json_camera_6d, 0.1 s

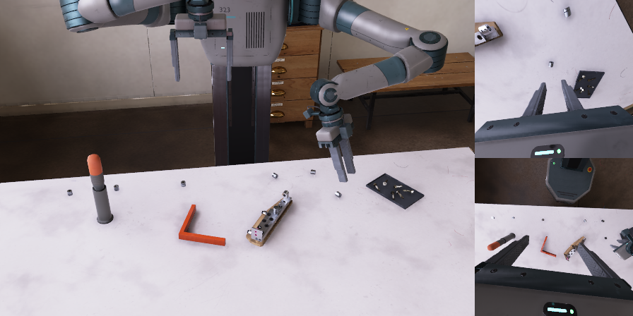R -92 -224 1449, 0 82 57, 100 -1 1, 128. L 323 46 1575, 31 88 36, 60 -47 65, 40. Base. Camera 1032, -1 -82 -57
{"right": {"position": [-0.092, -0.224, 1.449], "rotation": [-0.013, -0.571, 0.821, 1.000, -0.010, 0.009], "gripper": 0.128}, "left": {"position": [0.323, 0.046, 1.575], "rotation": [-0.741, -0.015, 0.671, 0.598, -0.469, 0.650], "gripper": 0.040}, "base": [0.000, 0.000, 0.000]}

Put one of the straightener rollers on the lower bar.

{"right": {"position": [-0.092, -0.224, 1.450], "rotation": [-0.013, -0.571, 0.821, 1.000, -0.010, 0.008], "gripper": 0.128}, "left": {"position": [0.313, 0.079, 1.602], "rotation": [-0.792, 0.077, 0.605, 0.496, -0.496, 0.712], "gripper": 0.040}, "base": [0.000, 0.000, 0.000]}
